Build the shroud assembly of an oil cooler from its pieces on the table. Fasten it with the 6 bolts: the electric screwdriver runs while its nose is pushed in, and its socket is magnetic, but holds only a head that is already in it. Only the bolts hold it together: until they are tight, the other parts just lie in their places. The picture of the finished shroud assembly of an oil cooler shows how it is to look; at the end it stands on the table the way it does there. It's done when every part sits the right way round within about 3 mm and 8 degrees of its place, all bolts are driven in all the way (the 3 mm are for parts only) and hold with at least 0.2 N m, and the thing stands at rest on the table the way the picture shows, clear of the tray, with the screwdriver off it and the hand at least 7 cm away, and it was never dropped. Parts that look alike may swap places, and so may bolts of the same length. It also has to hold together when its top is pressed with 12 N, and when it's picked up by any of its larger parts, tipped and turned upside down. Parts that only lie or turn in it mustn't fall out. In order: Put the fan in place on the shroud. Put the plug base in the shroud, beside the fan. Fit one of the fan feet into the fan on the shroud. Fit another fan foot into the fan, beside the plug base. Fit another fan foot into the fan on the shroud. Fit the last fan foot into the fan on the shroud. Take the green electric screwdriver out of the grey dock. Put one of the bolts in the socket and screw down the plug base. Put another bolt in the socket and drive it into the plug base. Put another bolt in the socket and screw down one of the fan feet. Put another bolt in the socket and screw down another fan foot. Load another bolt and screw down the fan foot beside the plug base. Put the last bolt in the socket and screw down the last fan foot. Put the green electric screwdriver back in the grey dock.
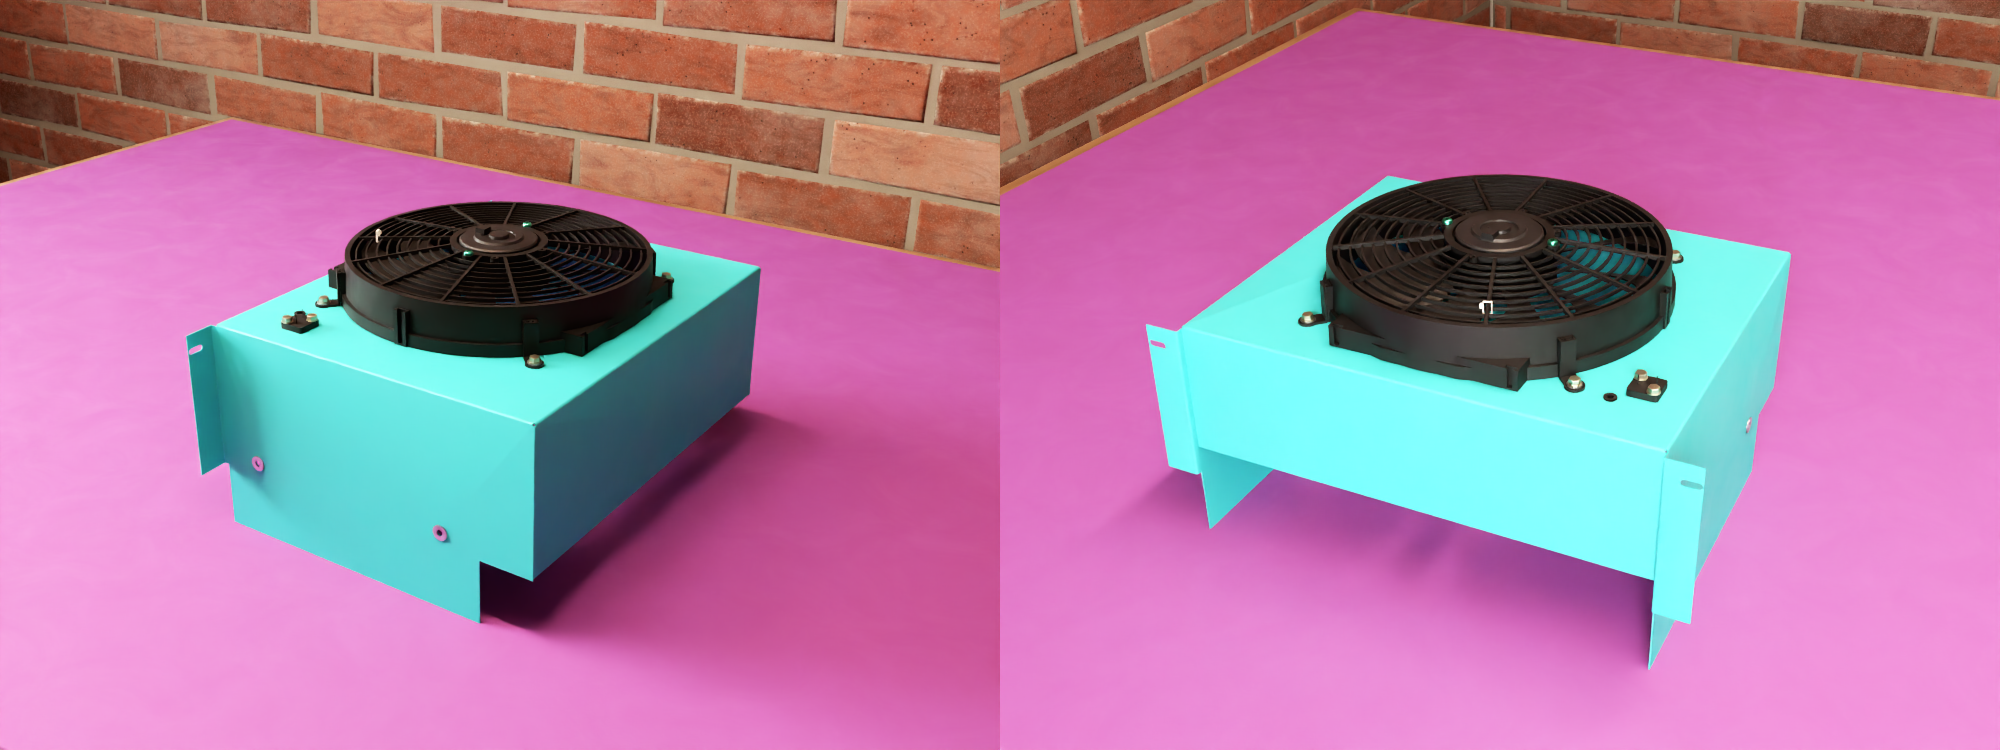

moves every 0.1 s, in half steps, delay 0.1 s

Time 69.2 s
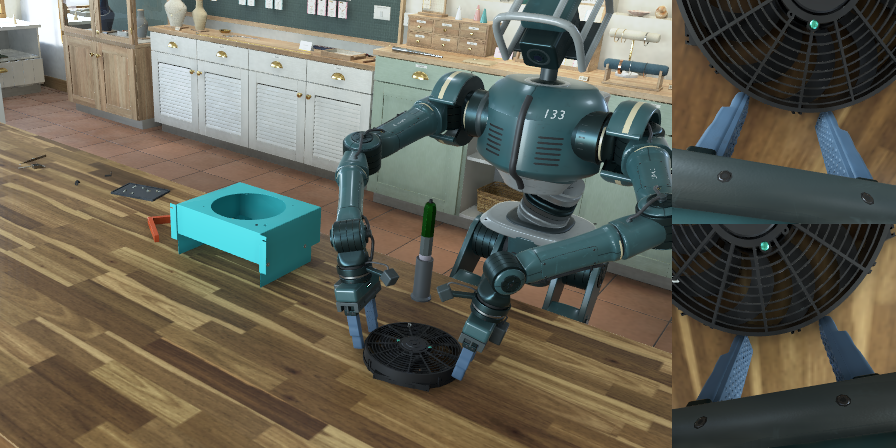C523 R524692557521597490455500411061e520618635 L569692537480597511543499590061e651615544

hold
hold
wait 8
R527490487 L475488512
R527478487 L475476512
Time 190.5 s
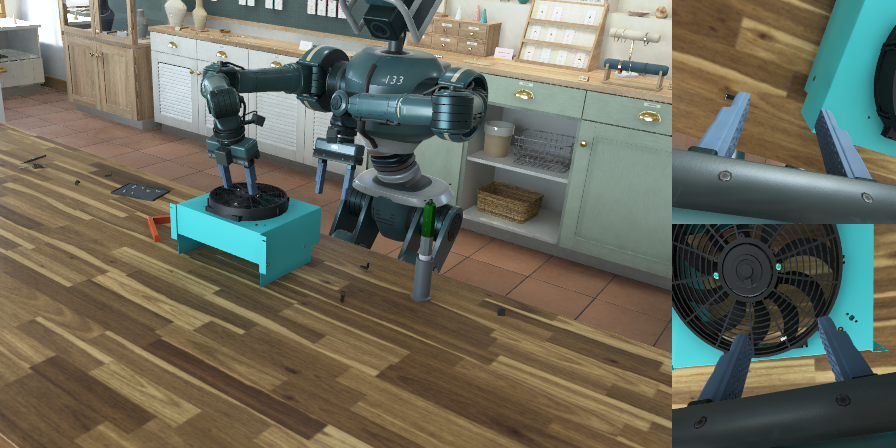C523 R453645637513597522586500449060e430595701 L505650646488597478413501550060e563585607

B501535500
B501534500
B501532500
B501530500
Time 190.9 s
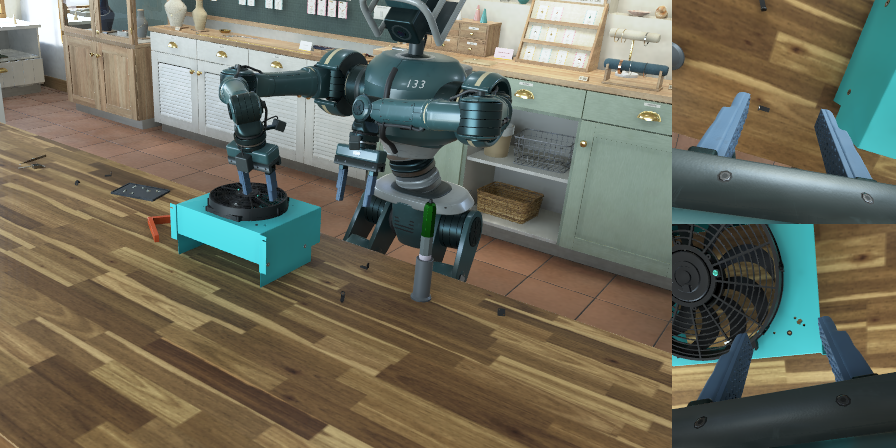C523 R465645627513597522586500449060e442595691 L517650637488597478413501550060e575585598

B501527501
B501523501
B500518500
B500513500
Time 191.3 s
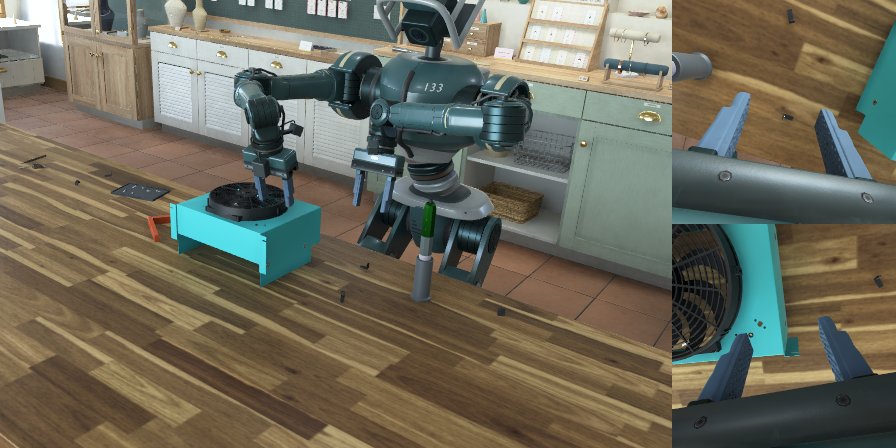C523 R475645620513597522586500449060e452595683 L526650630488597478413501550060e585585590

B500508500
B500504500
hold
hold
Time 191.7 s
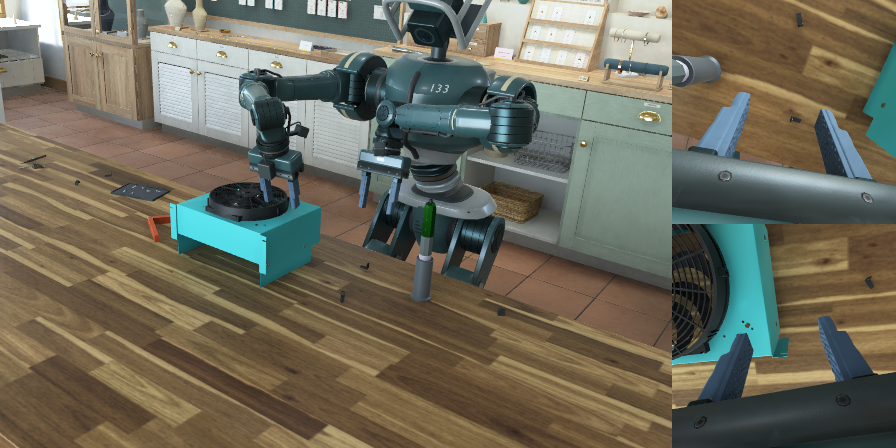C523 R477645619513597522586500449060e455595681 L529650628488597478413501550060e588585588

hold
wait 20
L500500500500500500503
L505486497502506499500
L512464492505514496496
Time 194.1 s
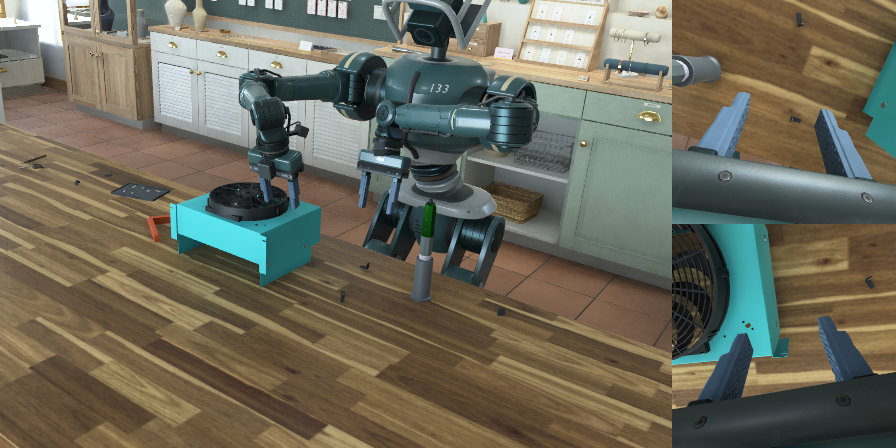C523 R477645619513597522586500449060e455595681 L529650628488597478413501550061e588585588

L522442487507524492500
L531424481511534490493
L542424473515548490500
L554436465520562490496
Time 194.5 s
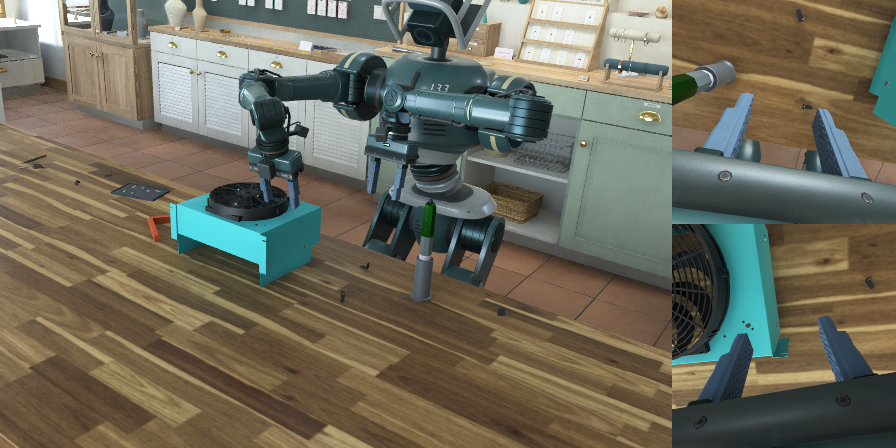C523 R477645619513597522586500449060e455595681 L533638625490598486424501565055e598581587

L562456459522572491500
L568476456526576494497
L569488455527578500500
L569496455527578505497
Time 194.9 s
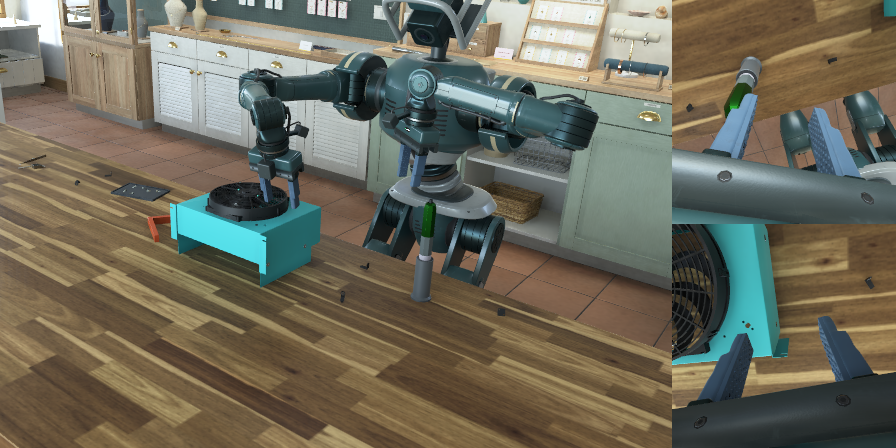C523 R477645619513597522586500449060e455595681 L546627617493599508465490593048e620585586

L568498456529578508500
L568498456529578513497
L568498456529576519500e553520518
L568496458531574523496
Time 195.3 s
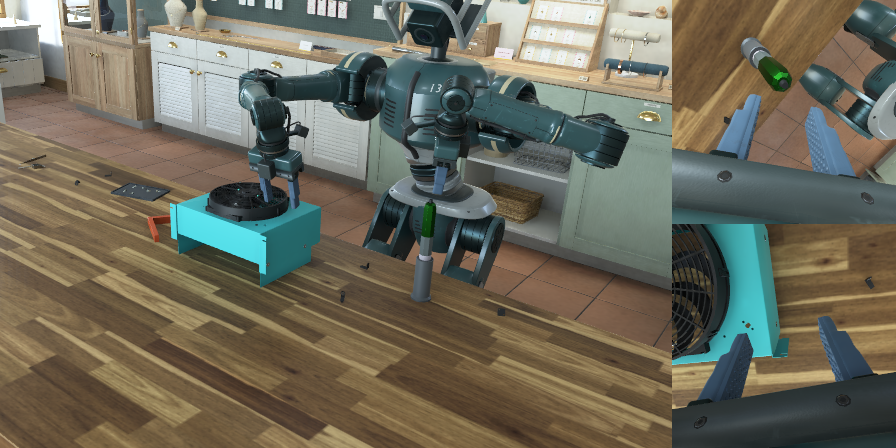C523 R477645619513597522586500449060e455595681 L562626608498595533524469592042e636594589

L568496458531572527500
L566498457531568532497
L559502462528558531500
L547508468525546528500e515496508
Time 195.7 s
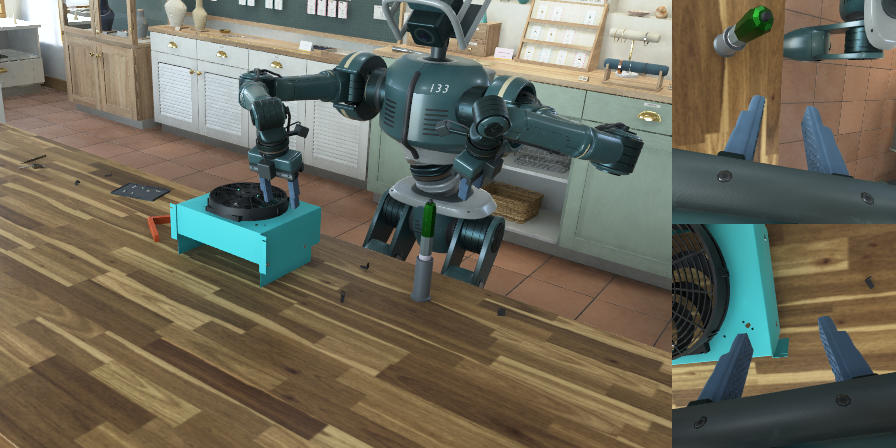C523 R477645619513597522586500449060e455595681 L577625599502584555573461556035e644598592

Re500500500 L540512472521540525500e512470507
L542528473519538526500e510468506
Re500506500 L544558472523538529500e506492504
L541584474520532528497
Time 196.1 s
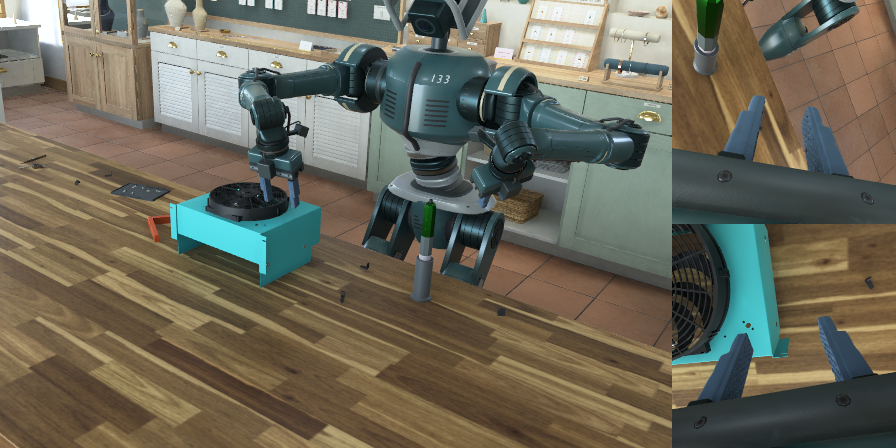C523 R477644619513597522586500449060e455594681 L587628592505573568593472524035e648594594

L528594480514522520507
L519596489509516514500e488524493
Re500498500 L514602491506512513500
L513600489505510511500
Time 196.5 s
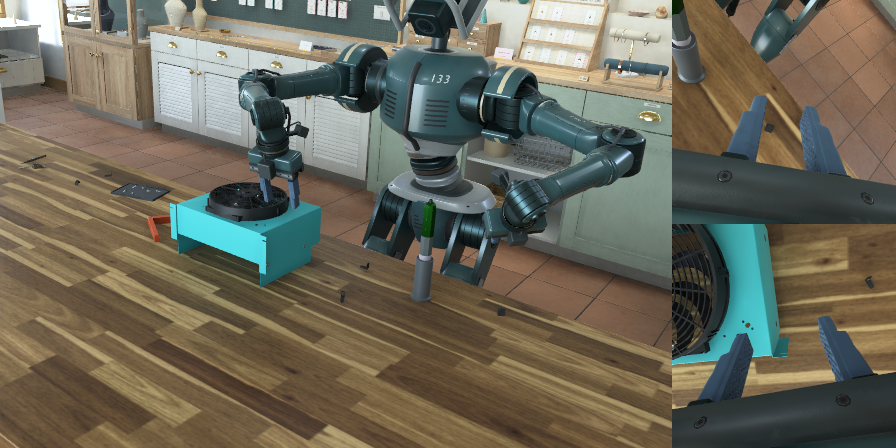C523 R477645619513597522586500449060e455596681 L594648588506565576599486503032e646599593

L511600490507512510500e471530487
Re500500500 L511600490505510511503
L513596489505510511500
L514586493504508509495
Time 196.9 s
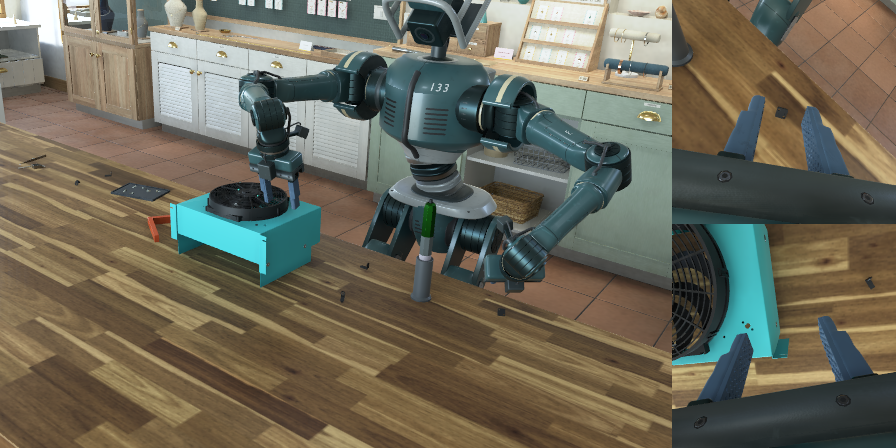C523 R477645619513597522586500449060e455596681 L596670585507561579600495495035e640606591

L511568495504506507500
L505542496503504505500
L502518499
hold
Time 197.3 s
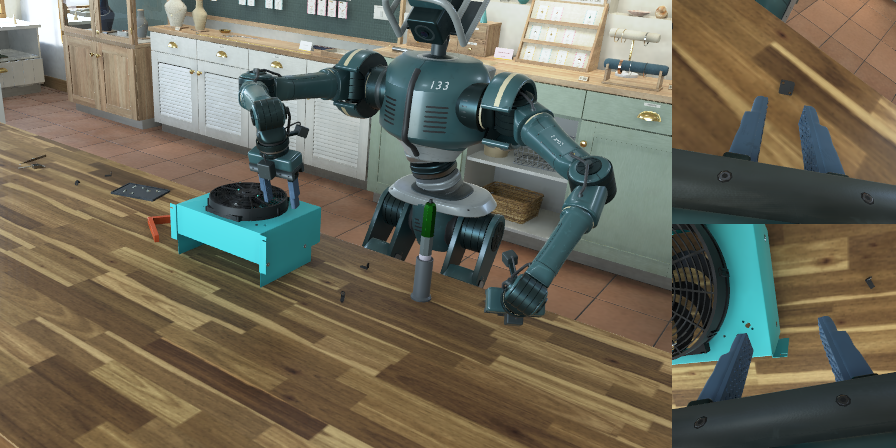C523 R477645619513597522586500449060e455595681 L599685584507558581600501490030e633614590

hold
hold
hold
hold
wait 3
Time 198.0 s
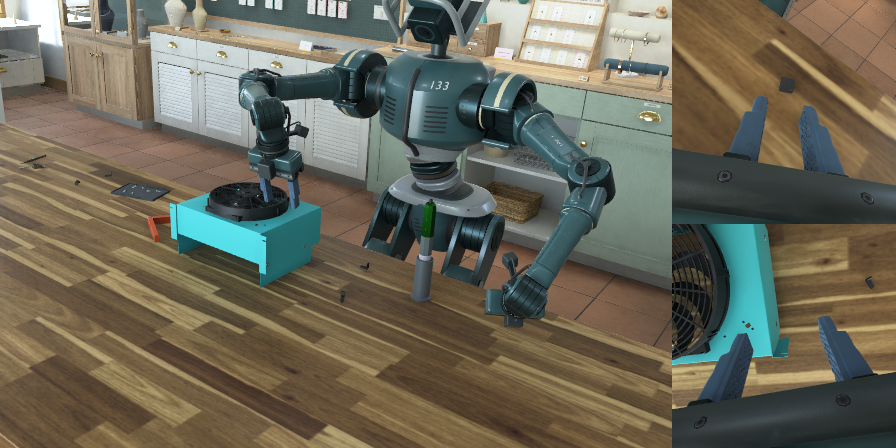C523 R477645619513597522586500449060e455595681 L599685584507559581600501490030e633614590

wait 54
L500502504498500501503
L503506516496500500500
L508508525491498500493
L508512530491498500500
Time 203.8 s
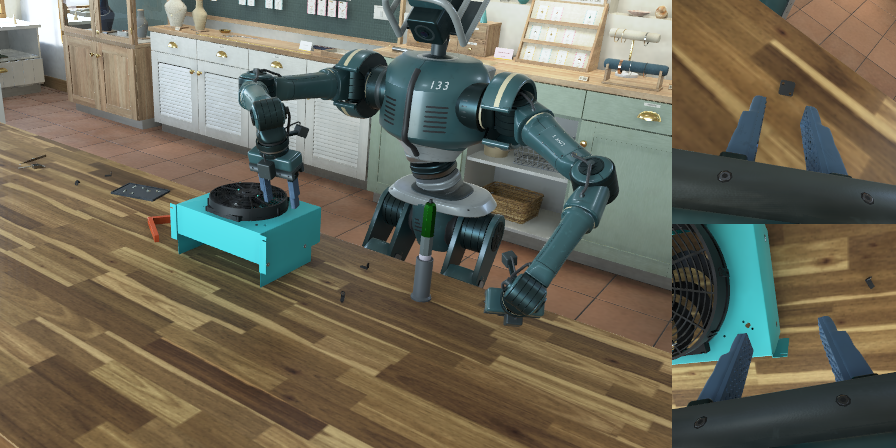C523 R477645619513597522586500449060e455595681 L599686586507561579600501490033e635613590

L506514530494498501500
L503518530
L502520528498500501500
L503518525
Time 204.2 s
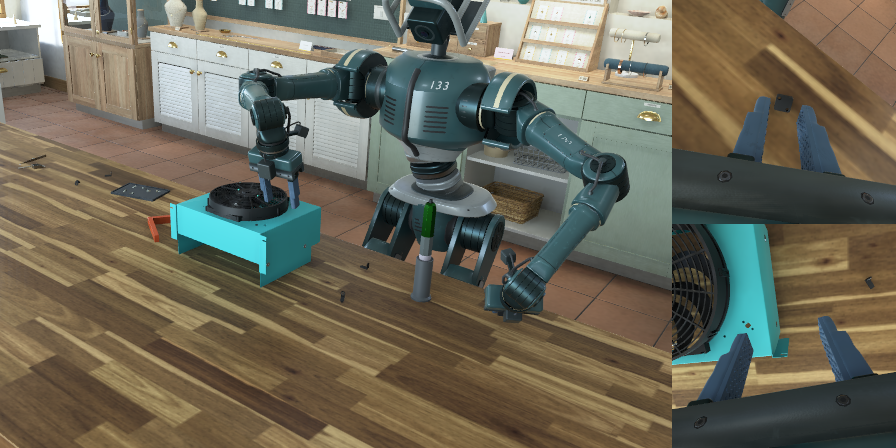C523 R477645619513597522586500449060e455595681 L600690593506564577600501491026e641612593

L503514519
L500508509
L501502502
hold
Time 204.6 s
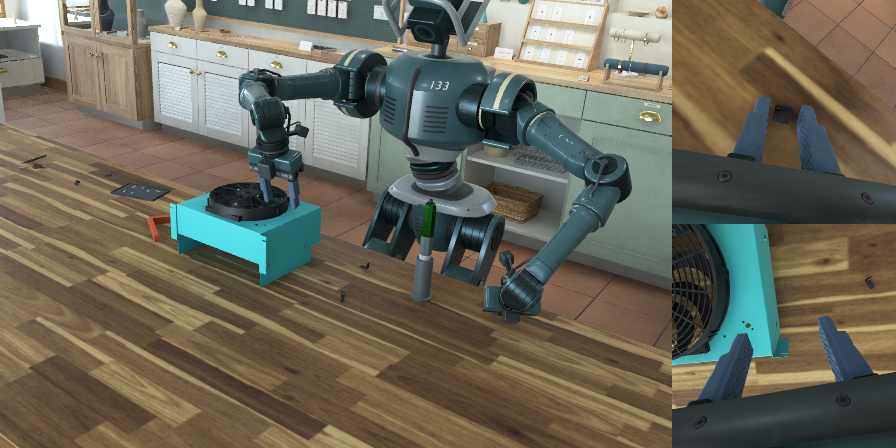C523 R477645619513597522586500449060e455595681 L601692596506564577600501491026e643613593

L500500500500500500474
hold
hold
hold
hold
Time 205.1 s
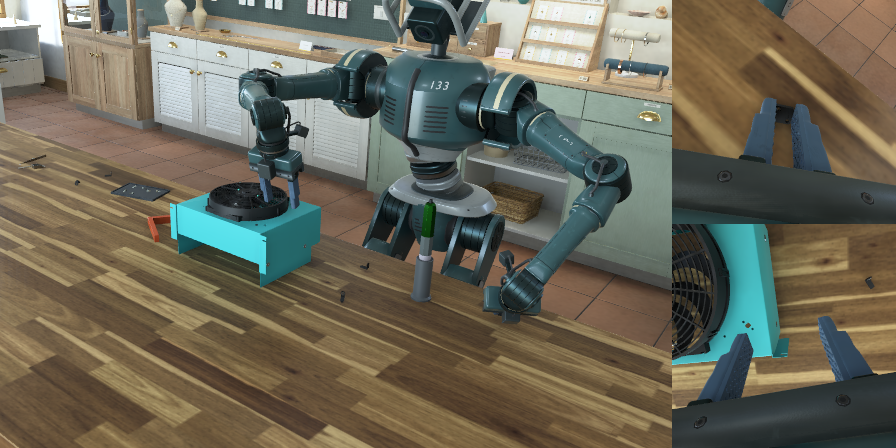C523 R477645619513597522586500449060e455595681 L601692596506564577600501491016e643613593

hold
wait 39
L500492500
L500476500
L498454501497500499500
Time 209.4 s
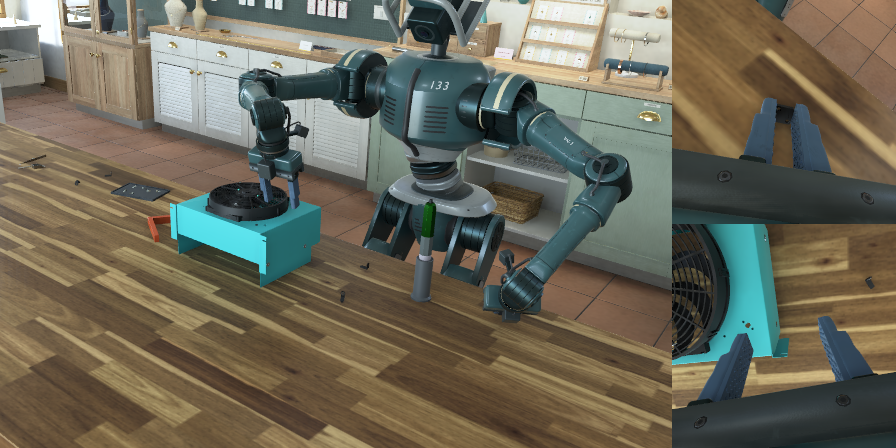C523 R477645619513597522586500449060e455595681 L601691596506564576600501491015e643612593

L496432497491500500500
L493418495481500503500
L490414494472500502500
L486412494468500502500
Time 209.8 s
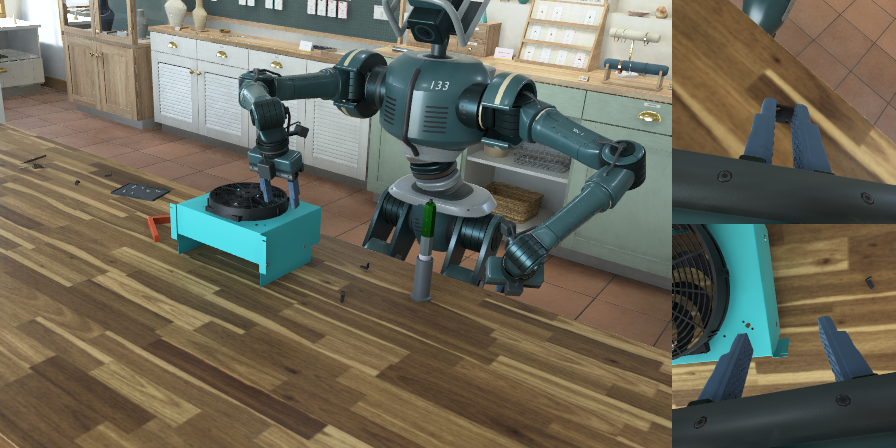C523 R477645619513597522586500449060e455595681 L600676596506572569600501491015e650606596

L485410492464500504500
L485410492462500503500
L485410492462500503500
L484410490462500503500
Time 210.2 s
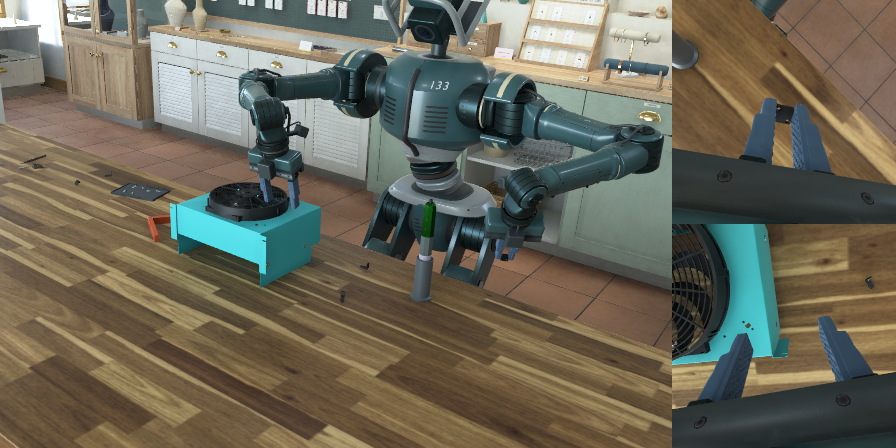C523 R477645619513597522586500449060e455595681 L596656594504589545600500491015e659599602

L483408488462500503500
L483406488462500503500
L483410488464500504500
L486422489469500504500e493478495
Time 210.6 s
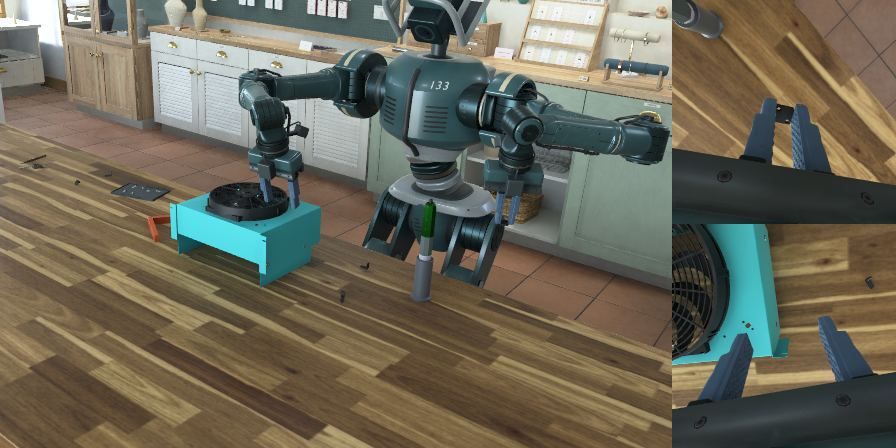C523 R477645619513597522586500449060e455595681 L593636591501599516600500491015e662595605

L490444494476500501500
L494466496485500501500
L499486498
hold
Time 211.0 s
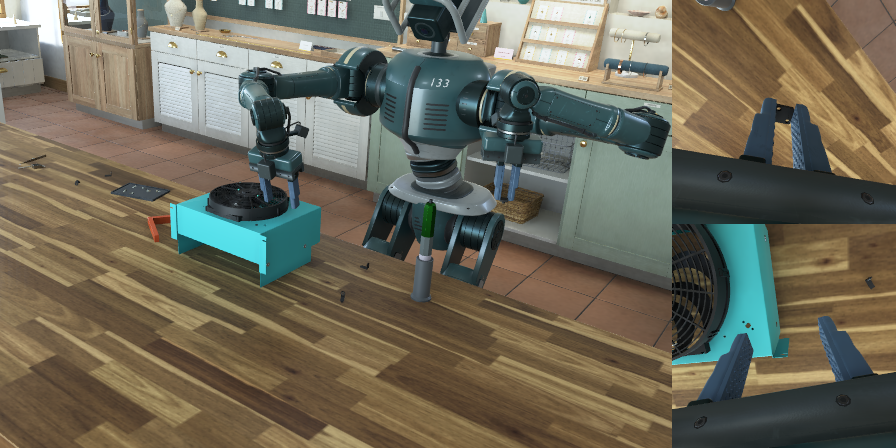C523 R477645619513597522586500449060e455594681 L591625590500600501600500491015e661592604

L500500500
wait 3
B500499500
B500497500
B500493500
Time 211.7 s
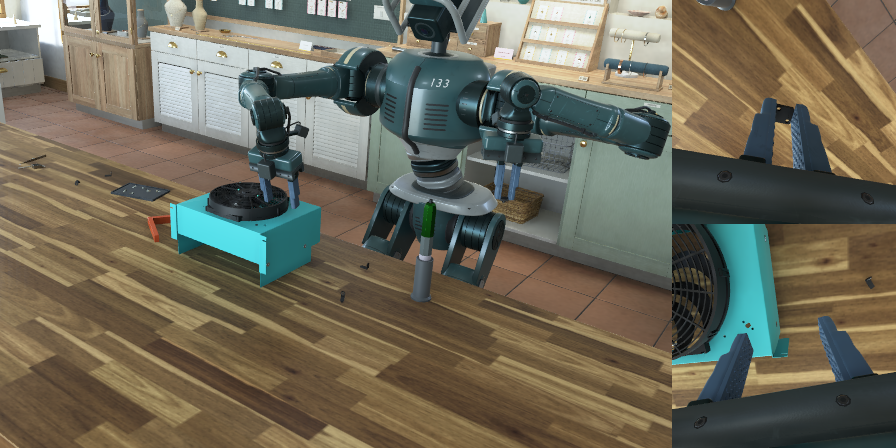C523 R477645619513597522586500449060e455594681 L591625590500600501600500491015e661592604

B500489500
B500486500
B500483500
B499479500
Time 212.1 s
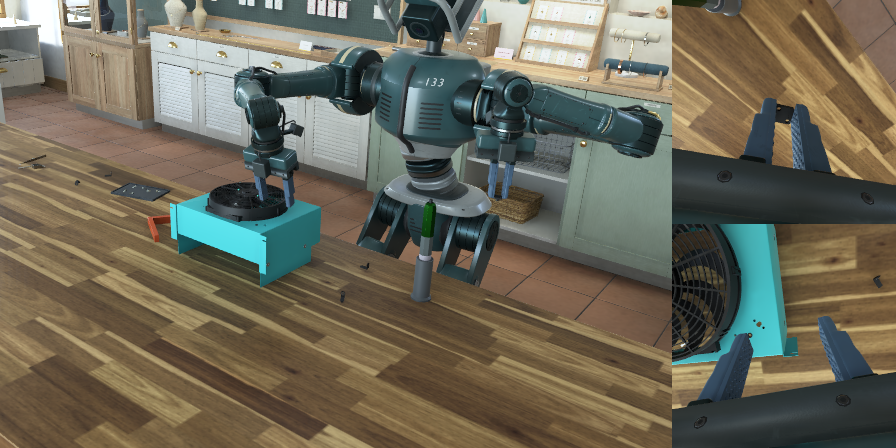C523 R474645621513597522586500449060e452594684 L588625592500600501600500491015e657592606

B499476500
B500473500
B500471500
B499469500
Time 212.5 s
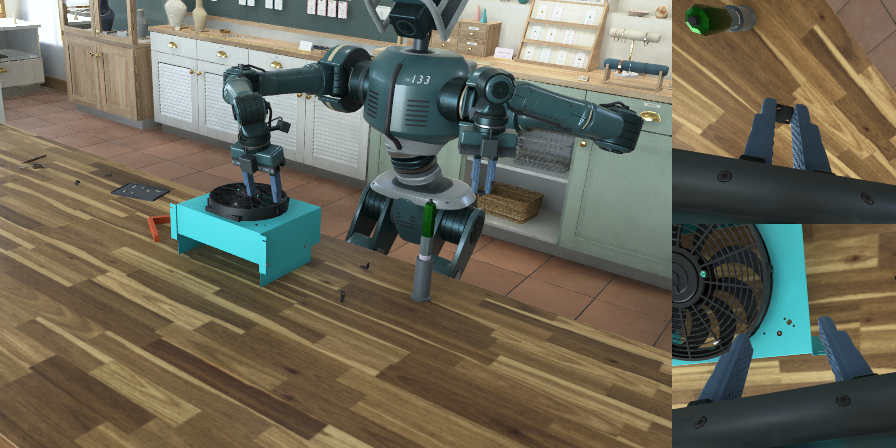C523 R465644628513597522586500449060e443594690 L579625599500600501600500491015e649592613

B499467500
B500465500
B500464500
B499463500
